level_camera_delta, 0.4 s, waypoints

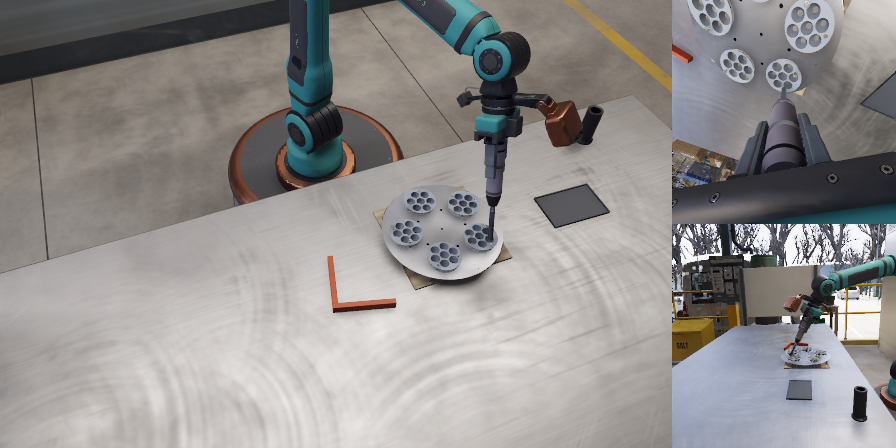R 324 848 825, 6 90 -42, 61 30 73, 32. Base. Camera 1046, 0 78 63, 100 0 0

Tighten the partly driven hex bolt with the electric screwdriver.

R501472494518499503468 B500500500
